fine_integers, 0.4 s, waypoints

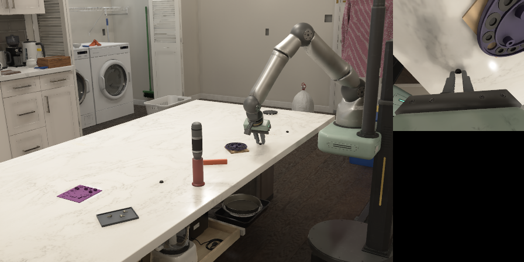R 363 294 21, 6 -50 -86, 99 13 0, 16. Base. Camera -461 1952 604, 56 -78 -28, -82 -57 -3
36329,29395,2091,17828,20338,-4835,1616,0,0,0

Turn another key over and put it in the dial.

36339,29409,3263,17811,20343,-4855,1281,0,0,0
